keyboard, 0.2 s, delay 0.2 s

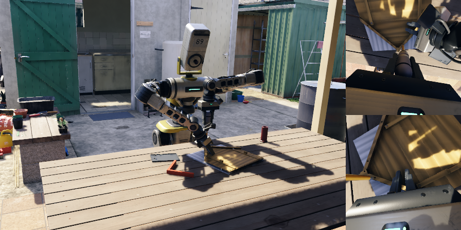R 225 630 1634, 53 82 23, 40 0 -92, 11. L 203 482 1705, 0 100 0, -91 0 -41, 32. Base. Camera 666, 1 25 97, 100 -3 0

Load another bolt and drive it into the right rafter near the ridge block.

R> x1 L> a1 f2 x10
